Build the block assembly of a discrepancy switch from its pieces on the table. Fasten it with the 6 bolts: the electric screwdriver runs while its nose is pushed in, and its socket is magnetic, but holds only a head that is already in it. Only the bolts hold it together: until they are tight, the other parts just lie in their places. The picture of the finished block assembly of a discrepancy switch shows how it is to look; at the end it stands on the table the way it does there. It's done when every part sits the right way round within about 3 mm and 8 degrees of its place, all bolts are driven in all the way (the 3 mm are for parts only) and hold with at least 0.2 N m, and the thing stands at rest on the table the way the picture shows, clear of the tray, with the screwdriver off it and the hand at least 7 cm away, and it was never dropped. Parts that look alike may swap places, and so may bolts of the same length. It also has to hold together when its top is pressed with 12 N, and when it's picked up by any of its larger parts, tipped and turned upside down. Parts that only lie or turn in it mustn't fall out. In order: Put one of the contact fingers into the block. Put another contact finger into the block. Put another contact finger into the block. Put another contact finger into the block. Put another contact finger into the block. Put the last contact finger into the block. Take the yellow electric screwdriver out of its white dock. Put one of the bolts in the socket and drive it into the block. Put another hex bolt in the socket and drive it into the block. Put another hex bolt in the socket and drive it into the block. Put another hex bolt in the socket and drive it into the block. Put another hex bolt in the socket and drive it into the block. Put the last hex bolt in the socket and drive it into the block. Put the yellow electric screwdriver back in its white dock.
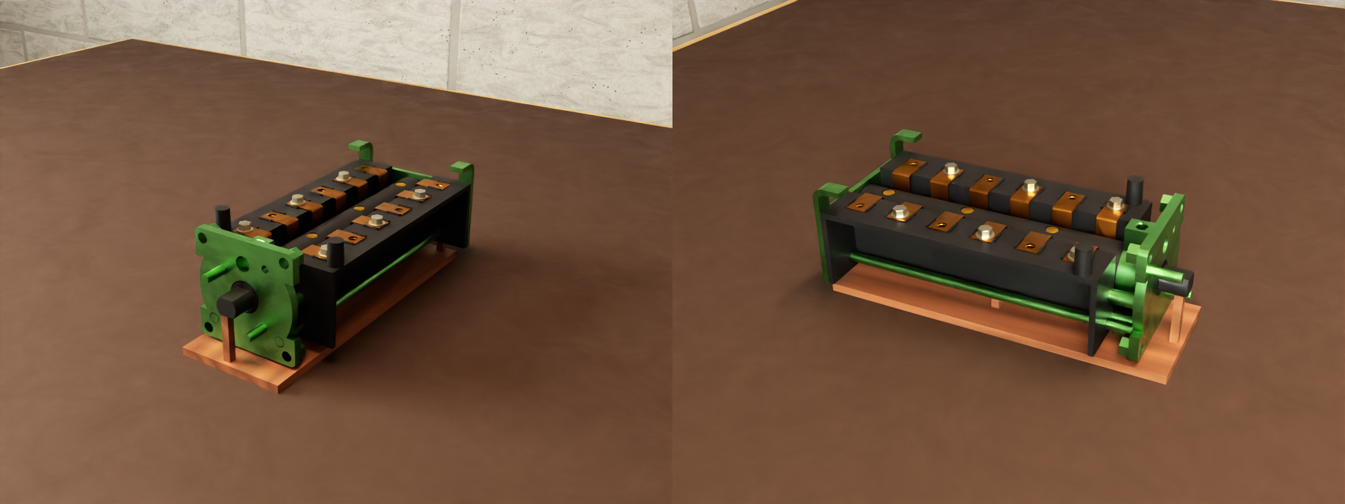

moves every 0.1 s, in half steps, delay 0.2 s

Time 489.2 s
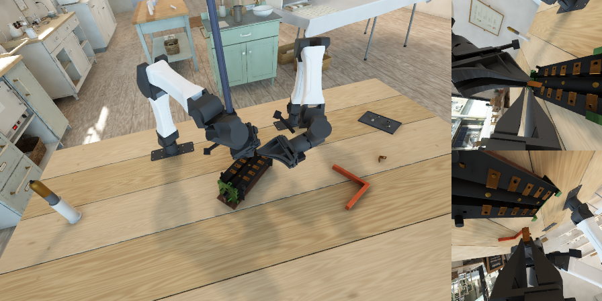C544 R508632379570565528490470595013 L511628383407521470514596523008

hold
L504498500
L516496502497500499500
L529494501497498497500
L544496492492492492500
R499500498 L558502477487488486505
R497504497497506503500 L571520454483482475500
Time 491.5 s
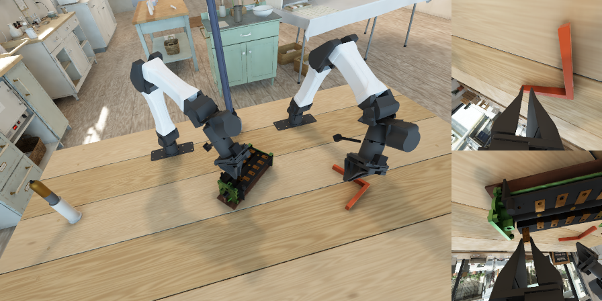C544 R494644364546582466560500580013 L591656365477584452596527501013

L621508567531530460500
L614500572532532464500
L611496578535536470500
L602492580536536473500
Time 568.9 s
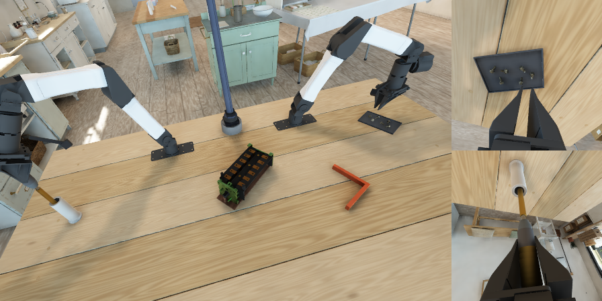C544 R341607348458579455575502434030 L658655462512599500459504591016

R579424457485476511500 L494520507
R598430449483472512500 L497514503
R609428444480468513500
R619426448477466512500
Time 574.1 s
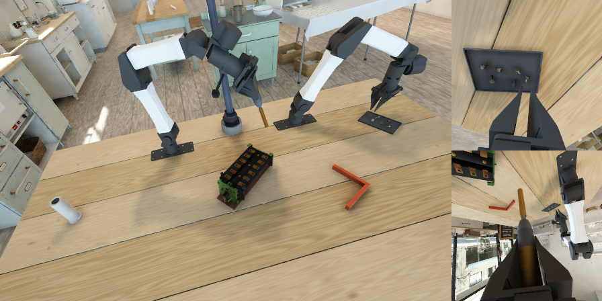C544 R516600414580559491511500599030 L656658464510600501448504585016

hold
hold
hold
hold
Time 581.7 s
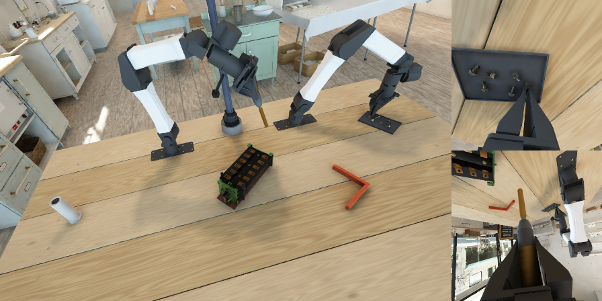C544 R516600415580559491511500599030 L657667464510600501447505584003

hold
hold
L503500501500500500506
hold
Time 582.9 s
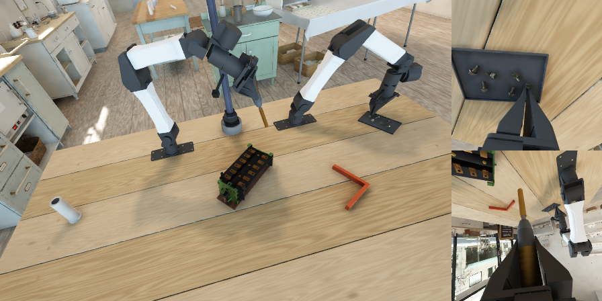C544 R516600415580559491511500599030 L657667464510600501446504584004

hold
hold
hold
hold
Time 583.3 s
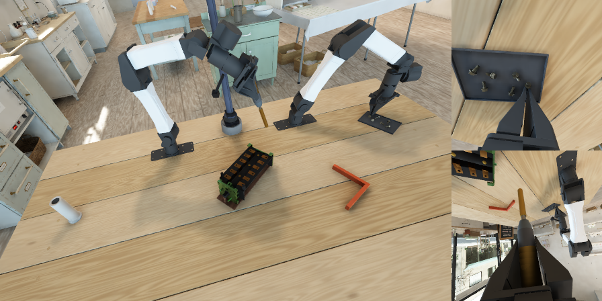C544 R516600415580559491511500599030 L657667464510600501446504584004

hold
hold
hold
hold
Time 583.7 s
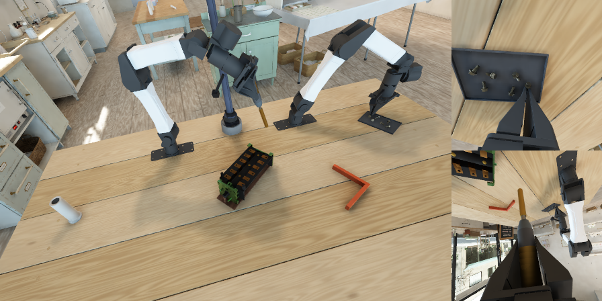C544 R516600415580559491511500599030 L657667464510600501446504584004

hold
hold
hold
hold
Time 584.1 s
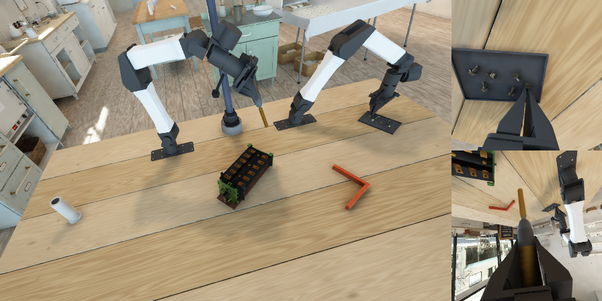C544 R516600415580559491511500599030 L657667464510600501446504584004

hold
hold
hold
hold
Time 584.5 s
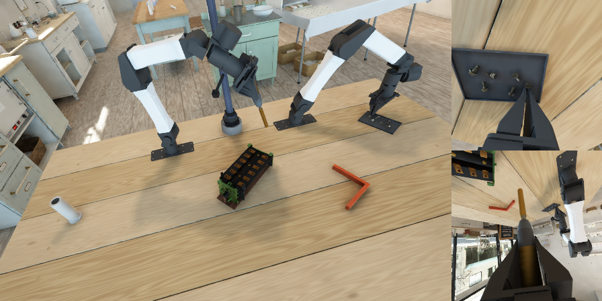C544 R516600415580559491511500599030 L657667464510600501446504584004

hold
hold
hold
hold
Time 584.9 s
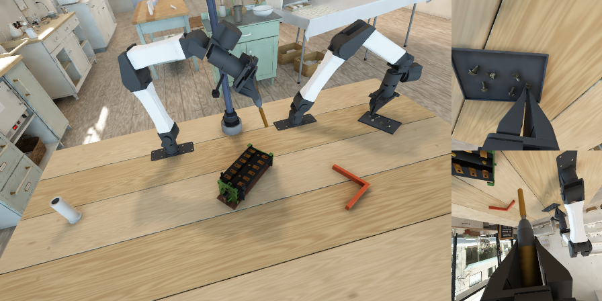C544 R516600415580559491511500599030 L657667464510600501446504584004

hold
hold
hold
hold
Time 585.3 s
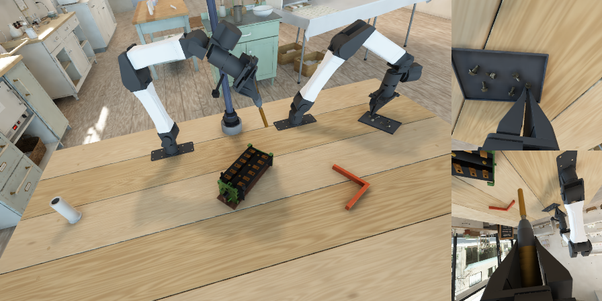C544 R516600415580559491511500599030 L657667464510600501446504584004

hold
hold
hold
hold
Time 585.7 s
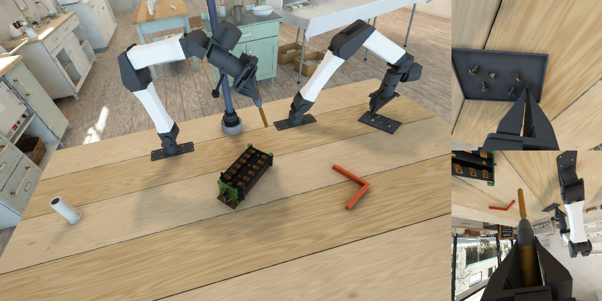C544 R516600415580559491511500599030 L657667464510600501446504584004

hold
hold
hold
hold
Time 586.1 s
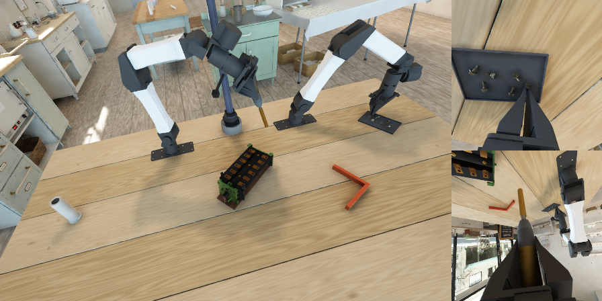C544 R516600415580559491511500599030 L657667464510600501446504584004

hold
L500500500500500500490
R515462500497500484500 L500498500
R515456500 L499492498
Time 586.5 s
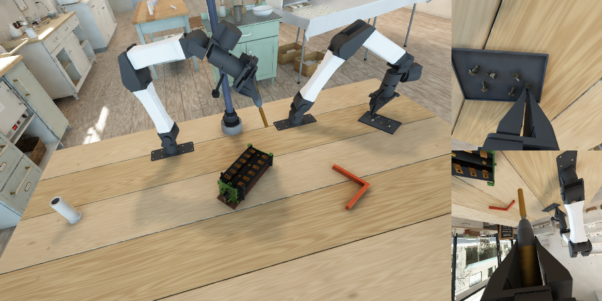C544 R516600415580559491511500599030 L657667464510600501447504584003

R516460497 L499482492498502501500
R515468495 L497470484497504499500
R516474497496500486500 L491466460494508501500
R516478497 L479470433489514505500
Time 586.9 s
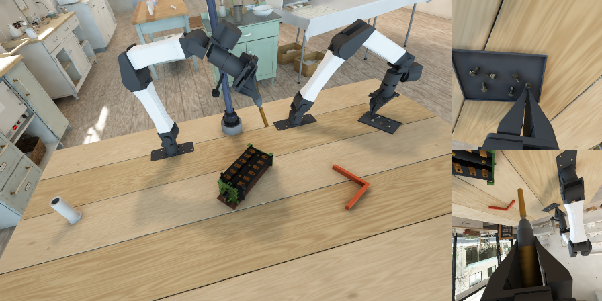C544 R517600414580559491511500599030 L656665463508600500447504585003

L464480407484520509500
L450488391481524512500
L438490383480526513500
L428490381479528516500
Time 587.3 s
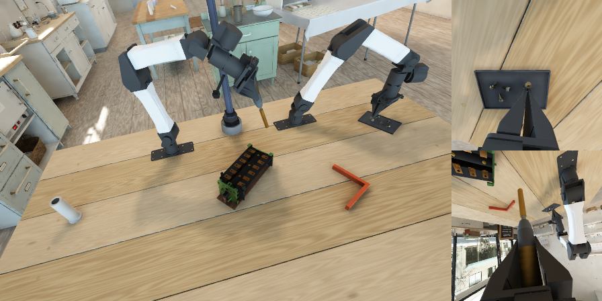C544 R517601414580559491511500599030 L650662450503600492456509589003

L420490387479528518500
L416490393480528520500
L409490400484526522500
L403488407484526522500
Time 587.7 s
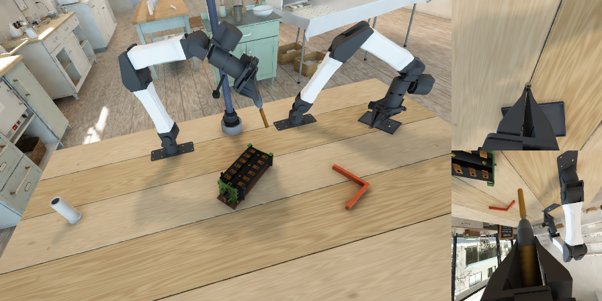C544 R517601414580559491511500599030 L638660430491598480470516594003

L395488415484526524500
L389486422485526526500
L386486430486526528500
L382486434489526529500
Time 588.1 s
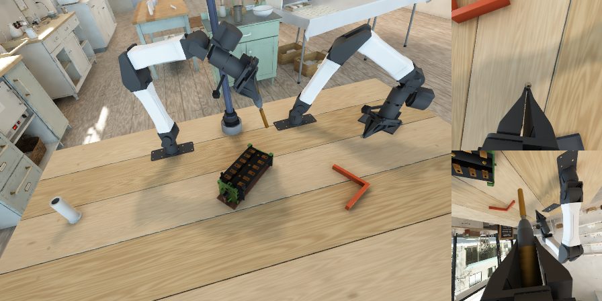C544 R517601414580559491511500599030 L621659415474593475482521596003

L377484442491526530500
L375484450492526532500
L371482460495526533500
L371480469497526532500
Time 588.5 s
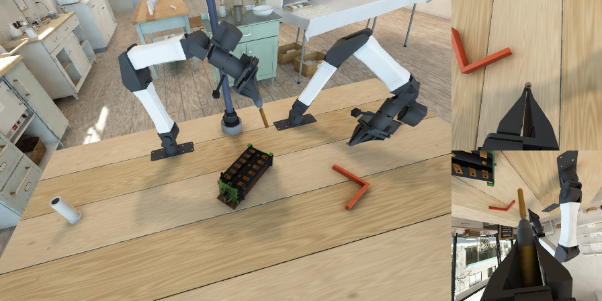C544 R517601414580559491511500599030 L600657405454585475494525597003

L369480479499526533500
L367480486502524534500
L364480498505524537500
L364480509508524538500
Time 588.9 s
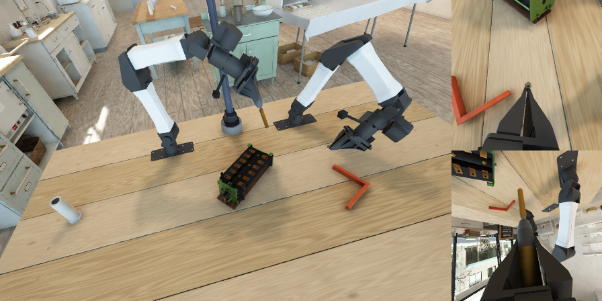C544 R517601414580559491511500599030 L578654400435574483504526597003

L365480520512524538500
L365482530517524539500
L369482540520524537500
L370480548522524536500
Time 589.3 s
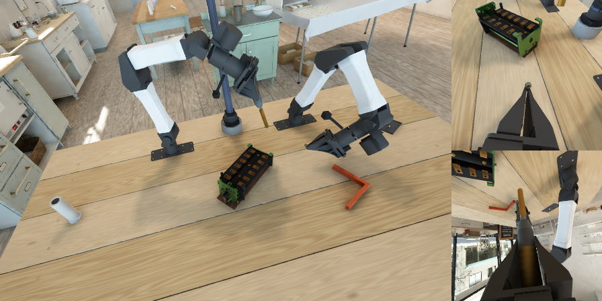C544 R517601414580559491511500599030 L555651402419559497512523597003

L378478555526524535500
L385478561529522531500
L404478555524518525500
L425478544518512516500
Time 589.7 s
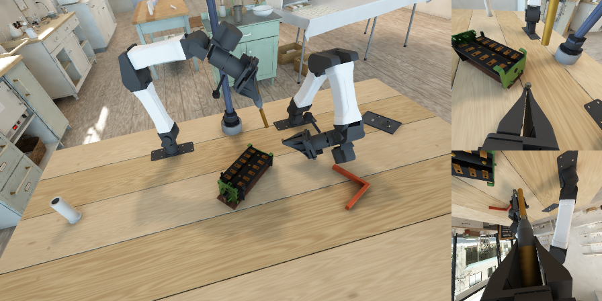C544 R517601414580559491511500599030 L534648411410541515523513596003

L451484528
L472488516504504505500
hold
hold
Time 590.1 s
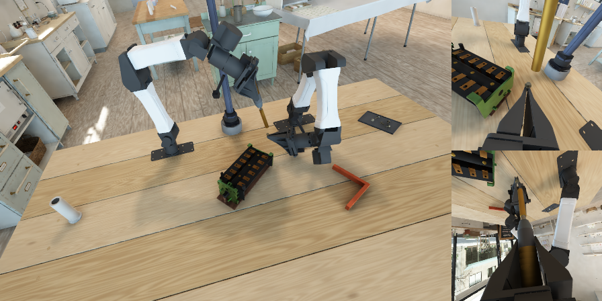C544 R517601414580559491511500599030 L524645416408533523527508596003

hold
hold
hold
hold
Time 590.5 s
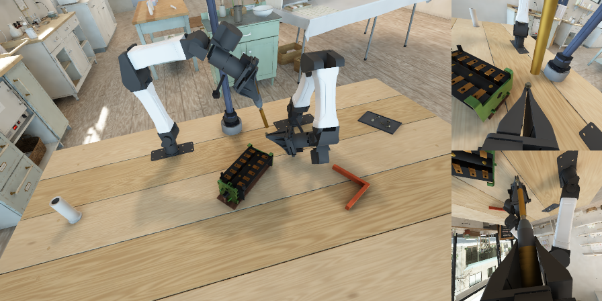C544 R517601414580559491511500599030 L523645416408532524527508596003

hold
hold
hold
hold
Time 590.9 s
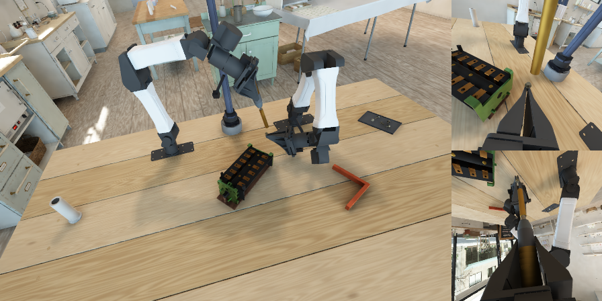C544 R517601414580559491511500599030 L523645416408532524527508596003

hold
hold
hold
hold
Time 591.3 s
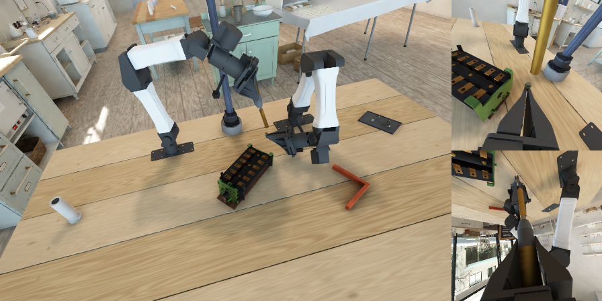C544 R517601414580559491511500599030 L523645416408532524527508596003

hold
hold
hold
hold
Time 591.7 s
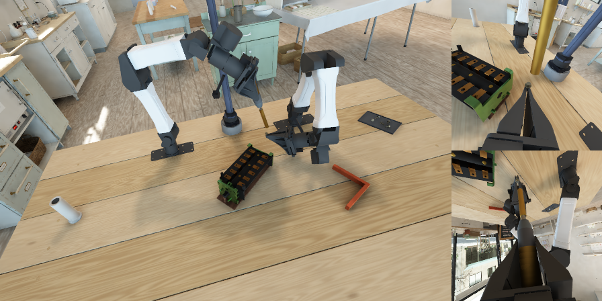C544 R517601414580559491511500599030 L523645416408532524527508596003

hold
hold
hold
hold
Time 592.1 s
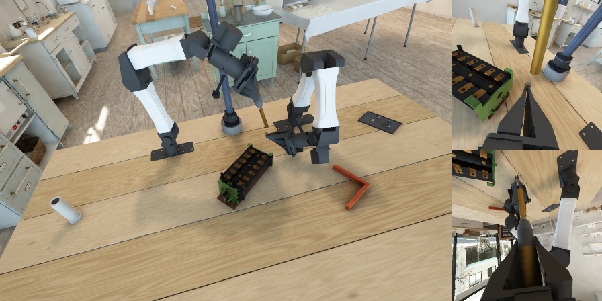C544 R517601414580559491511500599030 L523645416408532524527508596003

hold
hold
hold
hold
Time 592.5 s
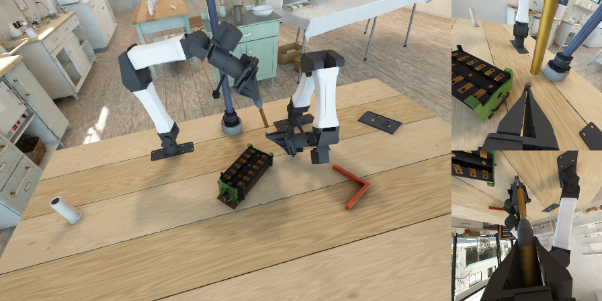C544 R517601414580559491511500599030 L523645416408532524527508596003

hold
hold
hold
hold
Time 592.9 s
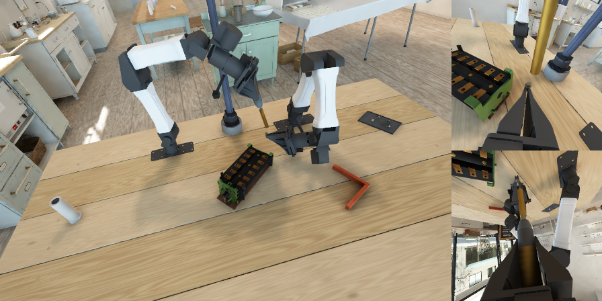C544 R517601414580559491511500599030 L523645416408532524527508596003

hold
hold
hold
hold
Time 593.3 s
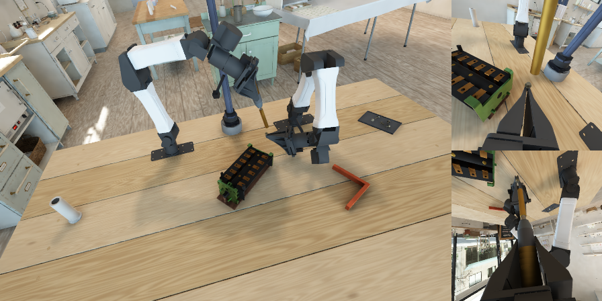C544 R517601414580559491511500599030 L523645416408532524527508596003

hold
hold
hold
hold
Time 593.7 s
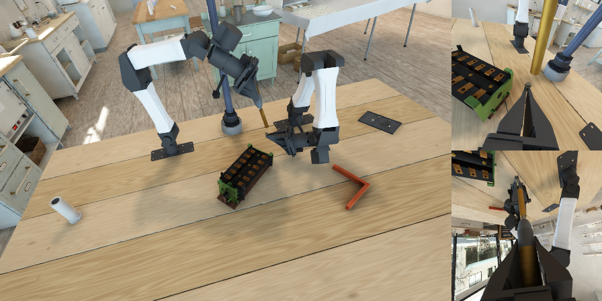C544 R517601414580559491511500599030 L523645416408532524527508596003

hold
hold
hold
hold
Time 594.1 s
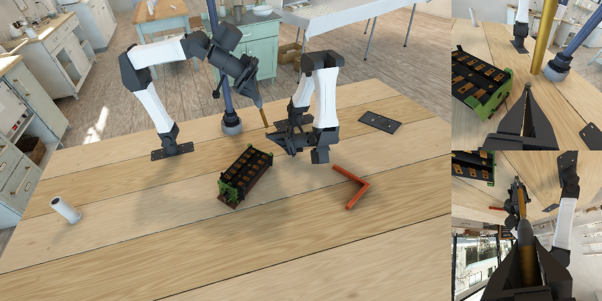C544 R517601414580559491511500599030 L523645416408532524527508596003

hold
hold
hold
hold
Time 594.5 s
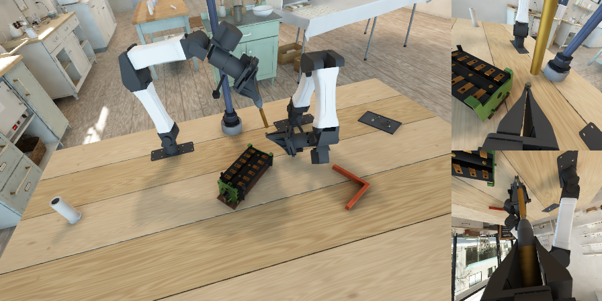C544 R517601414580559491511500599030 L523645416408532524527508596003

hold
hold
hold
hold
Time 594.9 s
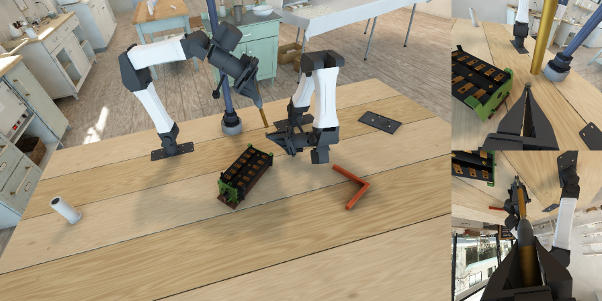C544 R517601414580559491511500599030 L523645416408532524527508596003

hold
hold
hold
hold
